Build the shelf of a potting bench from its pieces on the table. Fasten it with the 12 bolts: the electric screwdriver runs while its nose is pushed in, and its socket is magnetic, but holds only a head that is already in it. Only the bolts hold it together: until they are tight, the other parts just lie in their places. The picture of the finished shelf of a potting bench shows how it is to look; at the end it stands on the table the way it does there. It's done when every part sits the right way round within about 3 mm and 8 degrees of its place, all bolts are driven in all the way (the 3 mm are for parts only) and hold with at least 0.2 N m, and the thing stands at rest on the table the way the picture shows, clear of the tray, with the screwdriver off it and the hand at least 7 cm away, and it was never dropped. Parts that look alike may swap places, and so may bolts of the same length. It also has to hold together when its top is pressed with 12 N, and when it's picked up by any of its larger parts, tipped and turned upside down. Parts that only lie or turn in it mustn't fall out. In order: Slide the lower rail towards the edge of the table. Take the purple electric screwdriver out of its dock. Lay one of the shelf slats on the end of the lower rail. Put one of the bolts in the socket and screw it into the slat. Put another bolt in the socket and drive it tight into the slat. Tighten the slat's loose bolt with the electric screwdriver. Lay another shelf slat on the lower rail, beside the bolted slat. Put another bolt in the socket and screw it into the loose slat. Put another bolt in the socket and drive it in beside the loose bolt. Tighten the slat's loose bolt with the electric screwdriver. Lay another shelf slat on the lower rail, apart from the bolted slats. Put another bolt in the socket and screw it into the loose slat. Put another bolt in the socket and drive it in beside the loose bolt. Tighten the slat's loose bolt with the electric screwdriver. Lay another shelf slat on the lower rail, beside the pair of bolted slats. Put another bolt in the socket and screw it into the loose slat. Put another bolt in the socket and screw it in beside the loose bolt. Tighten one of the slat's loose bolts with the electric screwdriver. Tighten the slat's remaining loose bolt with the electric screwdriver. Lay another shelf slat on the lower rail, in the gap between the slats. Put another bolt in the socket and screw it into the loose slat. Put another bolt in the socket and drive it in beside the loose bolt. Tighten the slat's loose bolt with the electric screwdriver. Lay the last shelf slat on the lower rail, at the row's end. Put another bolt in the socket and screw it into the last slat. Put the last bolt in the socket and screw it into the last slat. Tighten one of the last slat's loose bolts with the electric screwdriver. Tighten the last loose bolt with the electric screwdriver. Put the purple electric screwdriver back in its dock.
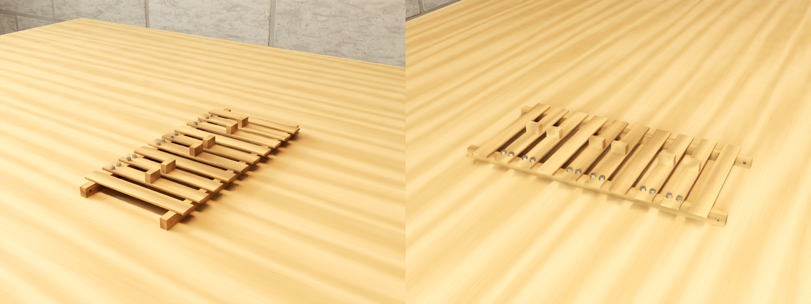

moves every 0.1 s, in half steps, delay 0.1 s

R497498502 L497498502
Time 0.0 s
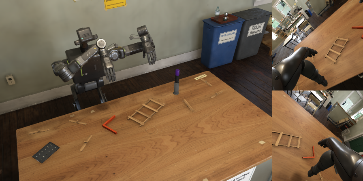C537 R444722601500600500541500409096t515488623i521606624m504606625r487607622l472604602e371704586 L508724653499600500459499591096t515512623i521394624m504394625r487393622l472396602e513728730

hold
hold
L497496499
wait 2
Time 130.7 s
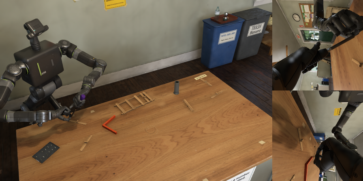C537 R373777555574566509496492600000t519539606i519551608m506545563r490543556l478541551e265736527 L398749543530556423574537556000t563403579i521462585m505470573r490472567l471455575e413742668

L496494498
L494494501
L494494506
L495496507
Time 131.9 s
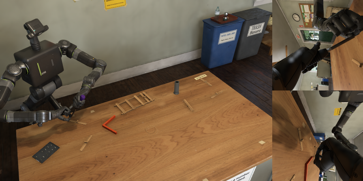C537 R373777555575566509496492600000t519539606i519551608m506545563r490543556l478541551e265736527 L398749542530556423574537556000t563403579i521462585m505470573r490472567l471455575e413742668

Ri503486490 L497496502
L497496506
L498496508
L500496507
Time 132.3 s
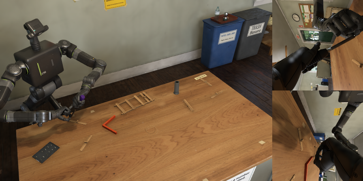C537 R373777555575566509495492600000t519539606i519551608m506545563r490543556l478541551e265736527 L397748542530557423575537556000t563403579i521462585m505470573r490472567l471455575e413742667

L501496506
hold
L501498502
hold
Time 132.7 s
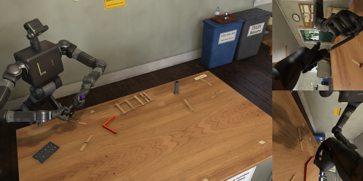C537 R373777555575566509495492600000t519539606i519551608m506545563r490543556l478541551e265736527 L398749543530556423575537556000t563403579i521462585m505470573r490472567l471455575e413743668

L501498502
Le503492501
hold
hold
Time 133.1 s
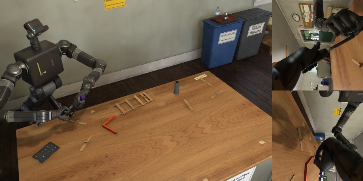C537 R373777555574566509496492600000t519539606i519551608m506545563r490543556l478541551e265736527 L398749542530556423574537556000t563403579i521462585m505470573r490472567l471455575e413742668

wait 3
Rt501517489
L499494503
hold
L499492503
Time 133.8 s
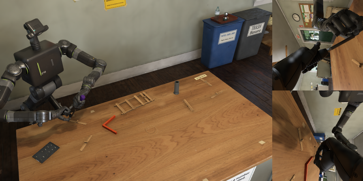C537 R373777555574566509495492600000t519539606i519551608m506545563r490543556l478541551e265735527 L398749542530556423574537556000t563403579i521462585m505470573r490472567l471455575e413742668

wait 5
L499496503
hold
L498498504
hold
Rt501512492i502489493
R501498502t500504498i501497498
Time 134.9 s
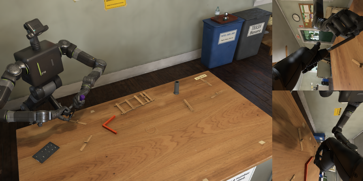C537 R373777555574566509495492600000t518540606i519551608m506545563r490543556l478541551e265735527 L398749542530556423575537556000t563403579i521462585m505470573r490472567l471455575e413742668

Rt500499500i500501500
Rt500498500
Rt500497500i499502500
Rt500497500i499503500
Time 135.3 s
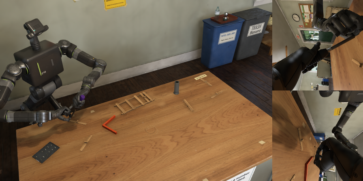C537 R373777555574566509495492600000t518539606i519552608m506545563r490543556l478541551e265736527 L398749542530556423575537556000t563403579i521462585m505470573r490472567l471455575e413742668

Rt500494500i499508500m500500502r500499502l500500501
Rt499497500m500498504r500498503l500500503
Rm500499507r500496504l501499503
Rm500500506r500500504l501498505
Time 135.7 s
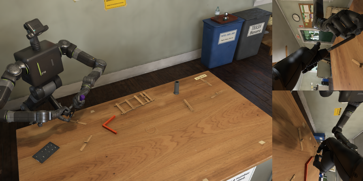C537 R374777555574566509496492600003t518534606i518559608m506544565r490542558l478541552e265736527 L398749542530556423575537556000t563403579i521462585m505470573r490472567l471455575e413742668

Rm500500506r500499504l501499503
Rm500500502l500500503
Rm500500502r500500502l500500502
Rm500500502r500500502
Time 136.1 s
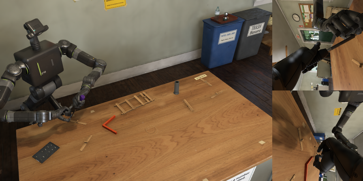C537 R374777555574566509496492600003t517534606i518561608m506543572r490540563l478540557e265736527 L398749542530556423575537556000t563403579i521462585m505470573r490472567l471455575e413742668

Rr500500502l500500501
Rr500500502l501500501
hold
Rr500500501 B501501501
Rl500499501 B506507508
R500498504 B513517519
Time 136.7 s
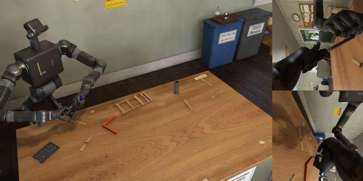C537 R374777555575566509495492600003t517534606i518561608m506543574r490540566l479540559e265736527 L398749542530556423574537556000t563403579i521462585m505470573r490472567l471455575e413742668

L507498505 B521529531
B528538540
B534546548
B537551553
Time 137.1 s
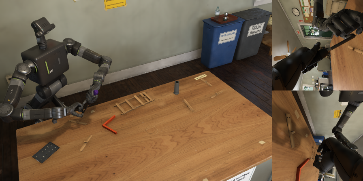C537 R398777568573566516486492599003t517534606i518561608m506543574r490540566l479539560e288736529 L423748557538556426569537563000t563403579i521462585m505470573r490472567l471455575e424742681

B538552555
B537552555
B534548551
B531543545
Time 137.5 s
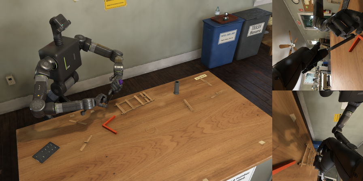C537 R436777592570566528470492595003t517534606i518561608m506543574r490540566l479539560e333736536 L463749586548556433558537573000t563403579i521462585m505470573r490472567l471455575e443742708

B525533536
B518523525
B509512514
hold
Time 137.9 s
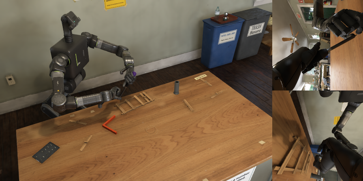C537 R457777611567567534461492592003t517534606i518561608m506543574r490540566l479539560e362735546 L484749607554556438551537578000t563403579i521462585m505470573r490472567l471455575e454742728

hold
hold
hold
hold
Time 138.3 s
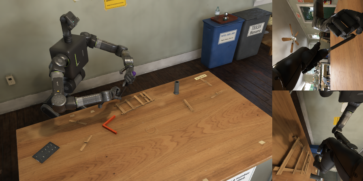C537 R456777610567566534461492592003t517534606i518561608m506543574r490540566l479539560e364735546 L483748606555556438551537578000t563403579i521462585m505470573r490472567l471455575e454742730

hold
hold
hold
hold
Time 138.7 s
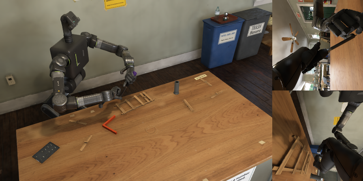C537 R457777611567566534461492592003t517534606i518561608m506543574r490540566l479539560e365736547 L484749607555556438551537578000t563403579i521462585m505470573r490472567l471455575e454742730

hold
hold
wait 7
R499498503500502500500 L500496507502500499500
R504500502500506504500 L507498519501498495500
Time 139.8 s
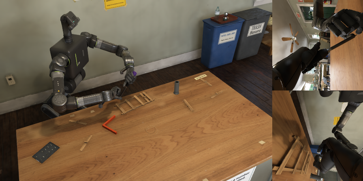C537 R457777610567566534461492592003t517534606i518561608m506543574r490540566l479539560e365736547 L484749607555556438551537578000t563403579i521462585m505470573r490472567l471455575e454742730

R511502503501512509500 L516502535505496488500
R520506507504520514500 L528506553507492480500
R527508507504526519500 L537508568510492473500
R530510508505530520500 L543508579510490469500e494496561
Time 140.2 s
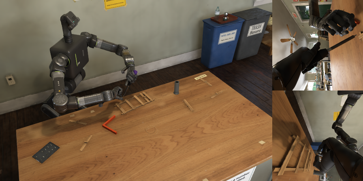C537 R459778611565570529471488595003t517534606i518561608m506543574r490540566l479539560e366736547 L488750614563552442551529581000t563403579i521462585m505470573r490472567l471455575e454742734

R530510508504532523500 L544506583511490468500
R527512507504532523500 L539508584511490468500
R529512506504532523500 L536510586511490468500e482504564
R533514504503532521500 L536510586511488468500e479504563
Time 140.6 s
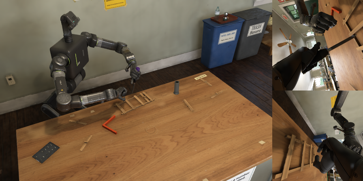C537 R465781611558579518494482598003t517534606i518561608m506543574r490540566l479539560e371735548 L497752630577541450550511586000t563403579i521462585m505470573r490472567l471455575e452742747

R534512503505532520500 L534512578511490471500
R534512506505532520500 L524524558508492477500
R531512505504532523500 L514536536505496485500
R531512505504532523500e541480511 L504538514
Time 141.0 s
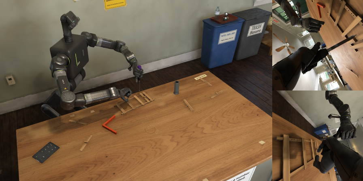C537 R472785612548587509518480596003t517534606i518561608m506543574r490540566l479539560e377734550 L504756644586528457545497589000t563403579i521462585m505470573r490472567l471455575e448743758

R530512504504532523500 L499530505502498499500e494514501
R530512504505532520500 L496518500
R533512504505532520500
R533512504504532523500
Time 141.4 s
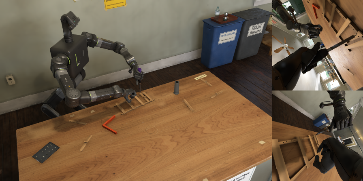C537 R477788612536593503542482589003t517534606i518561608m506543574r490540566l479539560e385730552 L504761645587527458545495589000t563403579i521462585m505470573r490472567l471455575e446747759

R533512504504532523500
R530510504504532523500
R530512504503532521500
R531512505503532521500
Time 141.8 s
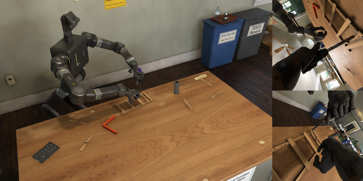C537 R483791612520598499562488577003t517534606i518561608m506543574r490540566l479539560e393729557 L504761645587527458544495589000t563403579i521462585m505470573r490472567l471455575e446747759

R531516505505532520500e541492531
R533514504505532520500
R529512502504528519500
R522508501504520514500
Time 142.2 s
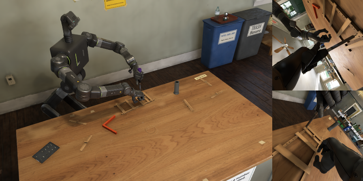C537 R489795613505600500579496562003t517534606i518561608m506543574r490540566l479539560e401727563 L504761645587527458544495589000t563403579i521462585m505470573r490472567l471455575e446747759

R514504501501512509500
R505500501500506504500
hold
hold
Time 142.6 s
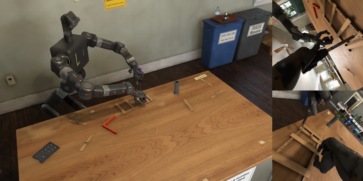C537 R492796613499600501583500555003t517534606i518561608m506543574r490540566l479539560e405728567 L504761645587527458544495589000t563403579i521462585m505470573r490472567l471455575e446747759

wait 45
L498498497
L499504491
L500506488
L500506493
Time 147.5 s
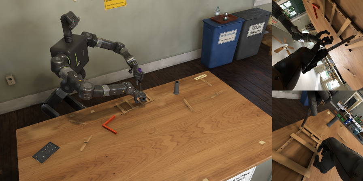C537 R492796613499600501583500555003t517534606i518561608m506543574r490540566l479539560e405728567 L505762644587527458544495589000t563403579i521462585m505470573r490472567l471455575e446747758

L499504498
L498504501
L497502502
hold
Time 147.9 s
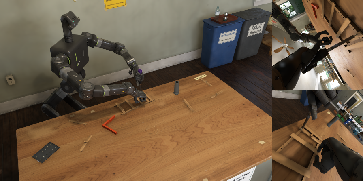C537 R492796613499600501583500555003t517534606i518561608m506543574r490540566l479539560e405728567 L505763643587527458545496589000t563403579i521462585m505470573r490472567l471455575e446748757

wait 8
L498498501
hold
hold
L495498503
L494498501
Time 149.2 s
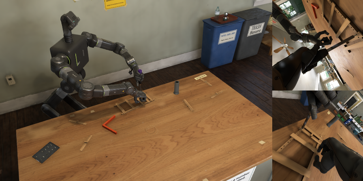C537 R492796613499600501583500555003t517534606i518561608m506543574r490540566l479539560e405728567 L505763644587527458544496589000t563403579i521462585m505470573r490472567l471455575e446748757

L494498501
hold
hold
L499496498
L500498500
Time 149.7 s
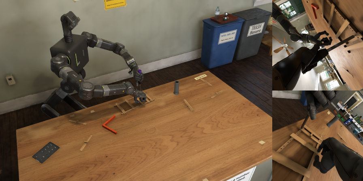C537 R492796613499600501583500555003t517534606i518561608m506543574r490540566l479539560e405728567 L504764644587527458544495589000t563403579i521462585m505470573r490472567l471455575e445749757

L500498500
hold
hold
hold
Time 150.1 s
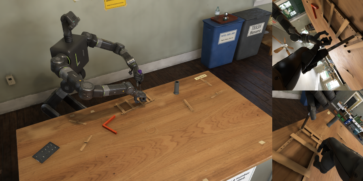C537 R492796613499600501583500555003t517534606i518561608m506543574r490540566l479539560e405728567 L505764644587527458544495589000t563403579i521462585m505470573r490472567l471455575e445749757

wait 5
L497498499
L497500499
hold
L498500501
L498502501
L498502501
